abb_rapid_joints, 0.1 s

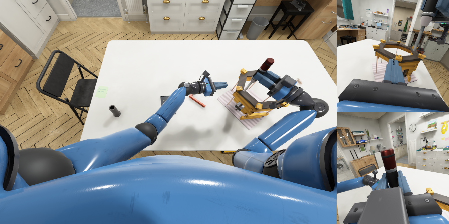R joints 53 13 108 93 -95 -59, 491 -392 375, 74 68 1, 68 -74 0, 29. L joints -35 29 59 84 -44 93, 550 -306 218, 18 -98 -10, -98 -18 0, 2. Torso joints 681. Base. Head 0 64. Camera 92 0 826, 44 0 -90, 0 -100 0
T_ROB_R: MoveAbsJ [52.9,13.3,108.0,93.2,-94.6,-58.5], vmax, fine, tool0;
T_ROB_R: g_MoveTo 29.4;
T_ROB_L: MoveAbsJ [-35.3,29.0,59.5,83.7,-44.1,93.2], vmax, fine, tool0;
T_ROB_L: g_MoveTo 1.8;
Set_torso [681.2];
Set_base [0.0,0.0,0.0];
Set_head [0.1,64.1];

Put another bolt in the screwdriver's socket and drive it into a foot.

T_ROB_R: MoveAbsJ [46.4,14.5,107.2,91.9,-92.4,-58.2], vmax, fine, tool0;
T_ROB_R: g_MoveTo 0.0;
T_ROB_L: MoveAbsJ [-35.2,28.9,59.5,83.7,-44.1,93.2], vmax, fine, tool0;
T_ROB_L: g_MoveTo 0.0;
Set_base [0.0,0.1,0.0];
Set_head [0.2,64.1];
